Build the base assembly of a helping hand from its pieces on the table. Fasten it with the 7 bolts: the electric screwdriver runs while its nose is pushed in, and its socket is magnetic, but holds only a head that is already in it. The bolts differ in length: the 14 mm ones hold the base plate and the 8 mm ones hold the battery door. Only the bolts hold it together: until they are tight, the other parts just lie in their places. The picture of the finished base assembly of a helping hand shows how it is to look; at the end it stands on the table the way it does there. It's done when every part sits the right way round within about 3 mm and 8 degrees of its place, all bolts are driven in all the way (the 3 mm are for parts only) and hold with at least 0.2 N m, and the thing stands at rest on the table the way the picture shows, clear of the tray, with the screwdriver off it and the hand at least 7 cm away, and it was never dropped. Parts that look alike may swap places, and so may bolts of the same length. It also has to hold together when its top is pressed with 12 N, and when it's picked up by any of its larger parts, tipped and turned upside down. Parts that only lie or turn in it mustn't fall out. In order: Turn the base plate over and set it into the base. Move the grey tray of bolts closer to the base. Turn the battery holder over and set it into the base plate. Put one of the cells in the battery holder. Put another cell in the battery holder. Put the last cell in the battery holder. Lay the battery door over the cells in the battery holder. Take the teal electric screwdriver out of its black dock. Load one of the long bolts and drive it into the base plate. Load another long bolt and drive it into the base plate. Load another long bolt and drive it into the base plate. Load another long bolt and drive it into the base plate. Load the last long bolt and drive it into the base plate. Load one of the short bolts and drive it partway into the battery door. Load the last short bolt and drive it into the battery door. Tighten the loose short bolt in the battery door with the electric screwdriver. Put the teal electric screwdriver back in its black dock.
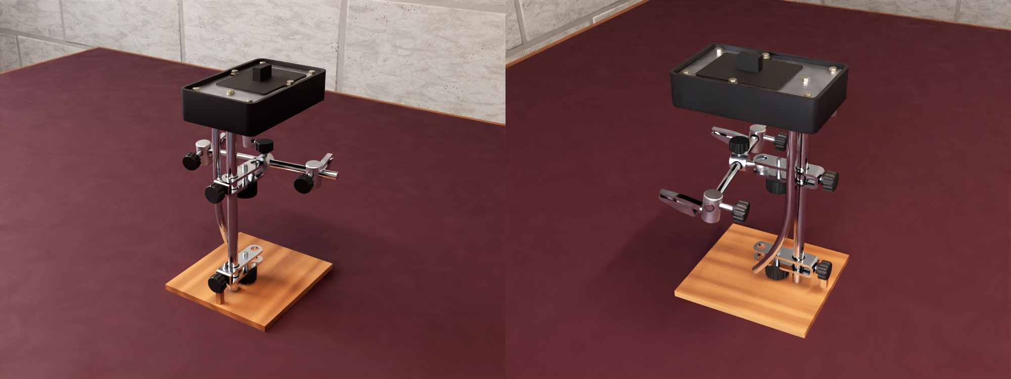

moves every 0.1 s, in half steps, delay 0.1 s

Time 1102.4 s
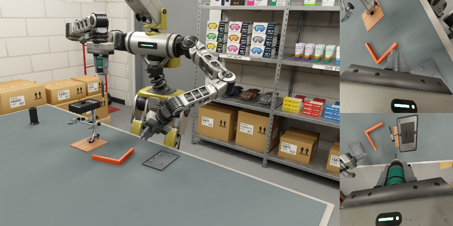C519 R425562562500600499412500548034e384523618 L474628535445579526583552519009e563570563

R467504499 L517520450454550464500
R484510499 L515520450458552463500
R494510500 L516520449464552463500
R499508501 L516520452470550462500
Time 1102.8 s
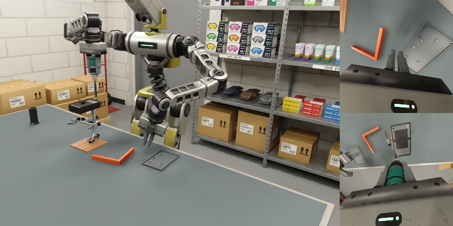C519 R419563562499600500412500548034e381524621 L478632524475596513592528472009e552568557

L513522460477544467500
L509524473483532475500
L507528484490520485500
L504526493496510493500
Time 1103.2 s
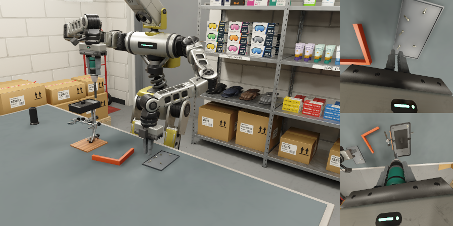C519 R419564562499600500412500548034e380524621 L480637516498600501583502444009e541567553

L501522499
L501514499
L500506500
hold
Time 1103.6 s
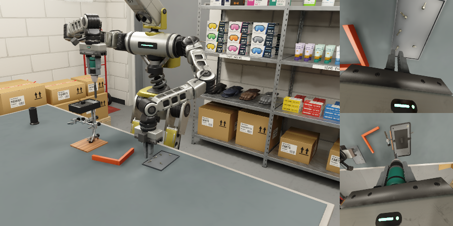C519 R419564562499600499412500548034e380524621 L481641515500600500581500442009e539568554

hold
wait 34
R503498503
R504498507
R504500510
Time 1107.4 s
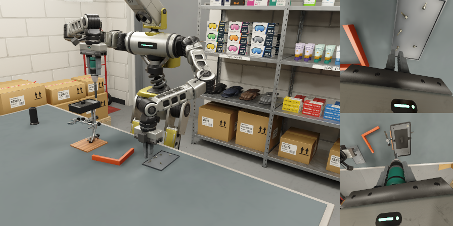C519 R419564562499600499412500548034e380524621 L481641516500600500582500442009e539568554

R504500510
R504502507
R503506503
R500510500
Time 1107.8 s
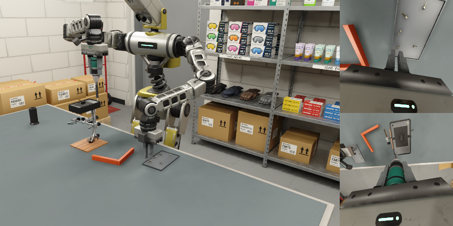C519 R420565564499600499412500547034e380525622 L481641516500600500582500442009e539568554

R500510500
R500510500
R500510500
R500508500
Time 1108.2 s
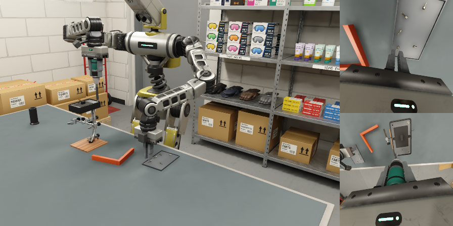C519 R420567564499600499412500548034e379526622 L481641516500600500582500442009e539568554

R500508500
hold
R500498500
hold
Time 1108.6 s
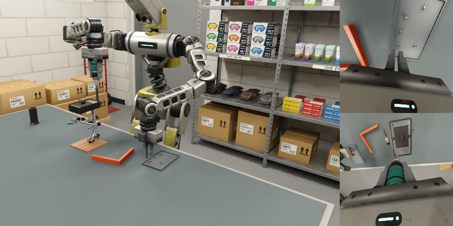C519 R420569564499600499412500548034e379527622 L481641516500600500582500442009e539568554

hold
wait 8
R500500500
R499504501
R499508501
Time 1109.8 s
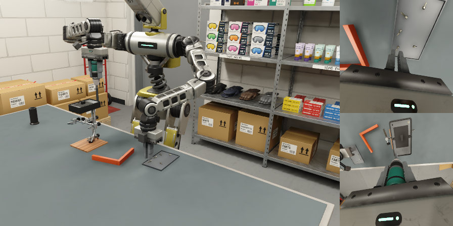C519 R420569564499600499412500548034e379527622 L481641516500600500582500442009e539568554

R499512501
hold
hold
hold
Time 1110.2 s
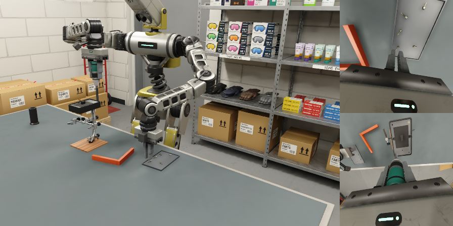C519 R420569564500600499412500548034e379527622 L481641516500600500582500442009e539568554

R500510500
hold
hold
hold
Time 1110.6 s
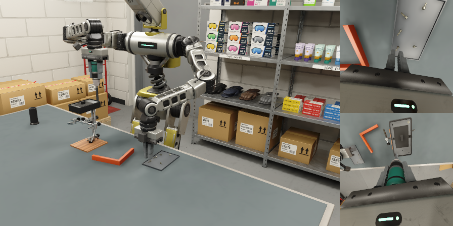C519 R420569564499600499412500548034e379527622 L481641516500600500582500442009e539568554

R499510501
hold
hold
R500510500501500501500
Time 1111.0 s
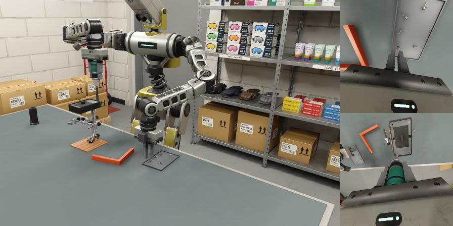C519 R420569564500600499412500548034e379527622 L481641516500600500582500442009e539568554

hold
hold
R499510501
hold
